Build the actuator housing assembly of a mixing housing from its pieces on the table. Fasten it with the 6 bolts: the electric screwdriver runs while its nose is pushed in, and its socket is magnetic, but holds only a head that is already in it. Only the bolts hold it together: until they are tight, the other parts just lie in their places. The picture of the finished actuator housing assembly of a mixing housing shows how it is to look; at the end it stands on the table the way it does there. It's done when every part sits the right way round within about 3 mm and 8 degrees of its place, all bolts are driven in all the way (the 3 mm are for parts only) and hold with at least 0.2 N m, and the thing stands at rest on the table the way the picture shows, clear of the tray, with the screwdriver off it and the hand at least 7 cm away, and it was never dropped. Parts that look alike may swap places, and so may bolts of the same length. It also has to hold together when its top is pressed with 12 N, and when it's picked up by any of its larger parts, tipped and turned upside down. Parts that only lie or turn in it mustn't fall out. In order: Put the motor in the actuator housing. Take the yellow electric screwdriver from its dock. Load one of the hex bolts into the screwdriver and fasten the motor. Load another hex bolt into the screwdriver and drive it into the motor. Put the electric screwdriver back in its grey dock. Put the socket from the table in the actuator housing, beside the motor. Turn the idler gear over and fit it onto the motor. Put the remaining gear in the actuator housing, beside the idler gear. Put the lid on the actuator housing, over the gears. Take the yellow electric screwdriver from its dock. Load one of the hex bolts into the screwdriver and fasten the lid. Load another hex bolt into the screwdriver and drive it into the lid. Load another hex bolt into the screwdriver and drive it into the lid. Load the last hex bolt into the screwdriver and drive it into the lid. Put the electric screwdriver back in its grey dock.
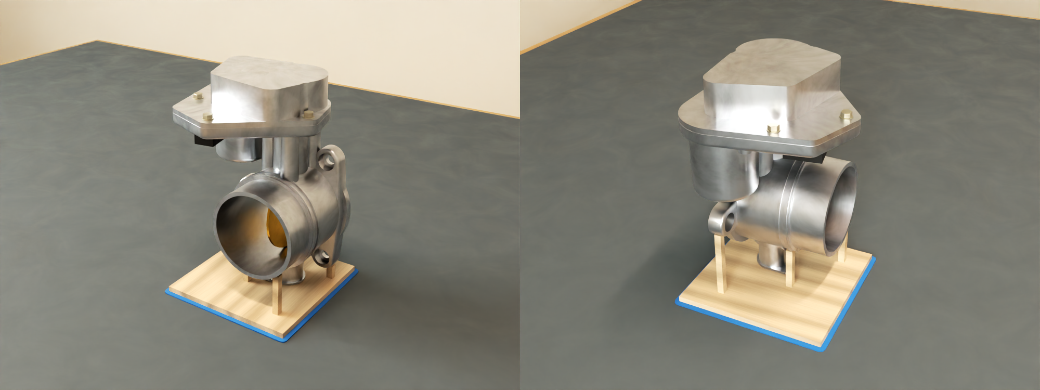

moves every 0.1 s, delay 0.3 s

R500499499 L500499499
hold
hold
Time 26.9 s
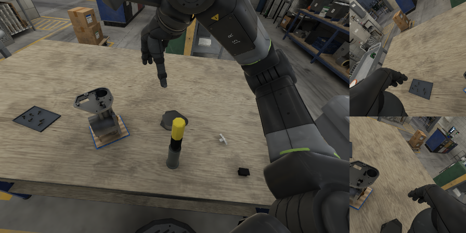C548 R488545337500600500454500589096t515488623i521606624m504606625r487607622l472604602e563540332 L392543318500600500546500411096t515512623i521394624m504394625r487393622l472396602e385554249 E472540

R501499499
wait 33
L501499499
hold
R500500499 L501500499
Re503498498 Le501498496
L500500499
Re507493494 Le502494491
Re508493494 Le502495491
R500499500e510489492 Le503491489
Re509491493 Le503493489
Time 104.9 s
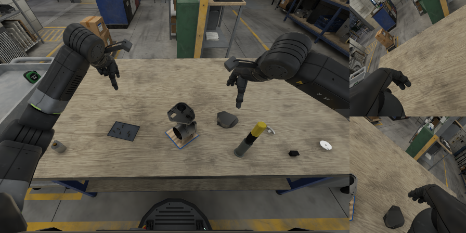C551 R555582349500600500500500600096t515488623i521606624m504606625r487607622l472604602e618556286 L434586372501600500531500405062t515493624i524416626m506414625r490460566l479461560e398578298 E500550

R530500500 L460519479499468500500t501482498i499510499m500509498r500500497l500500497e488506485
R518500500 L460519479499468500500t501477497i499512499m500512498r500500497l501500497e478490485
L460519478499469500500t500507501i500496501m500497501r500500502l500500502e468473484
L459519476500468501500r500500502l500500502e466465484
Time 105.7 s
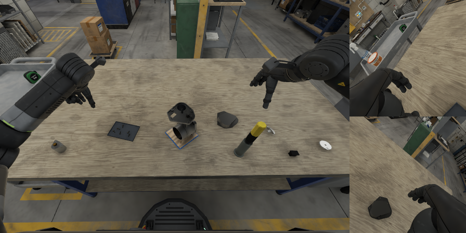C551 R576582350500600500500500600096t515488623i521606624m504606625r487607622l472604602e628554269 L403602355500600501592501461050t515485625i523420626m506420625r490460565l479461559e383576284 E500550

L460520478500468500500e489488490
L459519478500468500500
L460520478500468500500e493497490
L460519478500468500500
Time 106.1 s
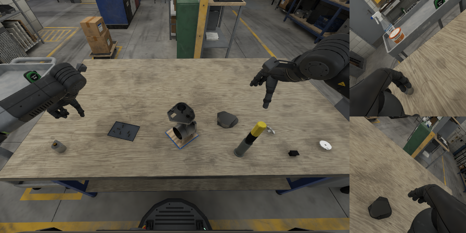C551 R576582350500600500500500600096t515488623i521606624m504606625r487607622l472604602e628554269 L386611345500600501600500508054t515488625i524419626m506419625r490460566l479461559e374565278 E500550

L459519477500468500500
L460520476499468500500
L461521477500469500500
L469525481500475500500
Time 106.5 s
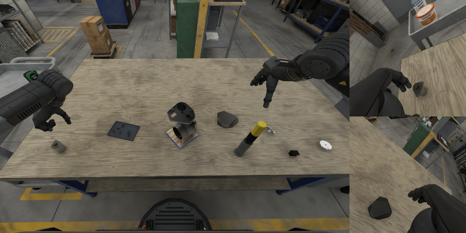C551 R576582350500600500500500600096t515488623i521606624m504606625r487607622l472604602e628554269 L370619337500600500587500549054t515488625i524419626m506419625r490460566l479461559e372565274 E500550

L478531487500483500500
L489532493500491500500e505508503
L497527498
L501517499
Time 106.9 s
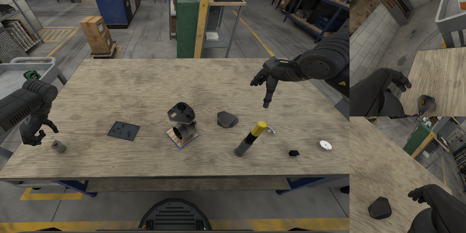C551 R576582350500600500500500600096t515488623i521606624m504606625r487607622l472604602e628554269 L358629329500600500565500576054t515488625i524419626m506419625r490460566l479461559e372568272 E500550

hold
hold
hold
hold
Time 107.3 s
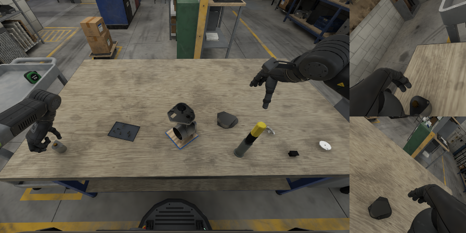C551 R576583350500600500500500600096t515488623i521606624m504606625r487607622l472604602e628554269 L357638329500600500562500578054t515488625i524419626m506419625r490460566l479461559e373571273 E500550

L500499500
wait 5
L501500499
L502505500
L503510501
L502512501
L501512501
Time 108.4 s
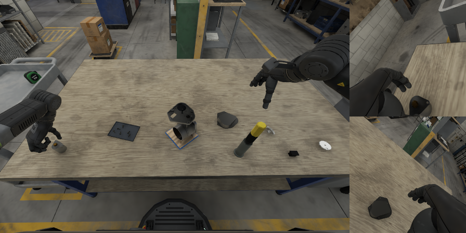C551 R576582350500600500500500600096t515488623i521606624m504606625r487607622l472604602e628554269 L357638329500600500563500578054t515488625i524419626m506419625r490460566l479461559e373571273 E500550

L500510500
L500508500
L500504500
hold
